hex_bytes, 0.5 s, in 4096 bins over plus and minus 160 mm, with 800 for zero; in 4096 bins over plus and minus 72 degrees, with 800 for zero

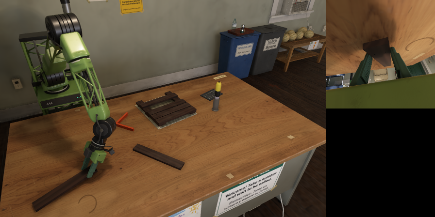R -366 843 716, -41 84 -36, 66 0 -75, 47. Base. Camera 876, 0 56 83, 100 1 0

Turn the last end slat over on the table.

8698058898027CF800A4B800800800
